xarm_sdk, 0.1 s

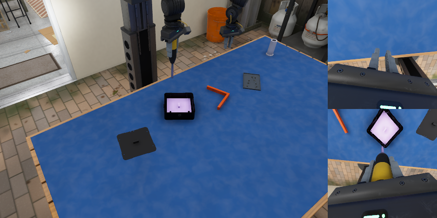R 499 -204 303, 0 0 -100, 28 -96 0, 36. L 437 274 134, 0 0 -100, -39 -92 1, 17. Base. Camera 1232 -811 873, -57 43 -70, 61 79 -2
right.set_servo_cartesian([498.7, -204.2, 302.7, 179.7, -0.2, 16.0])
right.set_gripper_position(278)
left.set_servo_cartesian([437.4, 273.9, 133.9, 179.7, 0.0, -23.3])
left.set_gripper_position(129)
base.move(0.0, 0.0, 0.0)

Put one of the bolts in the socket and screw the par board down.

right.set_servo_cartesian([489.7, -228.8, 301.5, 179.9, -0.1, 13.3])
right.set_gripper_position(1)
left.set_servo_cartesian([450.4, 251.8, 134.0, 179.7, 0.0, -25.8])
base.move(34.3, -1.7, -6.0)
